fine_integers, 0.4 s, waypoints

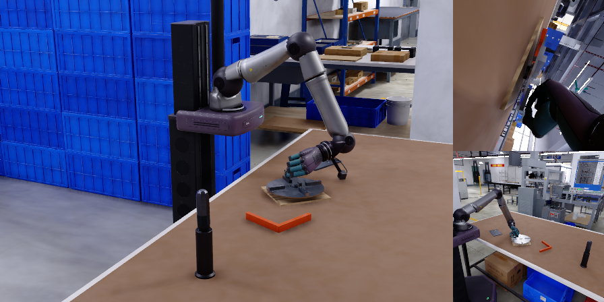R 381 -239 42, -90 -25 -36, 25 -97 3, 0, tips 17 40 106, 19 52 107, 7 44 71, -10 41 63, -22 39 57. Base. Camera 1053 -1987 682, -43 86 -29, 89 45 -1
38055,-23911,4187,24391,2825,-16736,0,1733,3988,10631,1910,5207,10744,666,4350,7063,-965,4099,6305,-2154,3922,5692,0,0,0

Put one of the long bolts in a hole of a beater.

38030,-23983,4037,24400,2829,-16730,0,1788,4167,10532,1893,5109,10680,648,4341,7085,-972,4053,6342,-2129,3921,5687,7,-8,0
